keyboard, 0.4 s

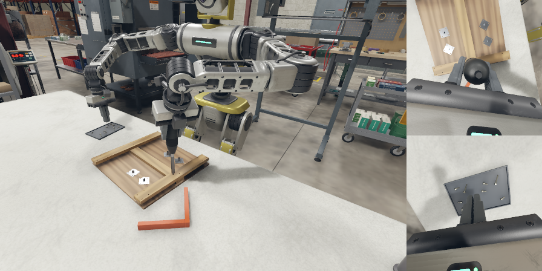R -430 422 888, 9 99 -6, -52 0 -85, 2. L -82 300 548, -18 91 38, 91 0 42, 36. Base. Camera 481, 2 48 88, 100 -4 0

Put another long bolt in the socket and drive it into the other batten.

R> a1 r13 s13 e31 l12 x1 L> f7 s1 x10
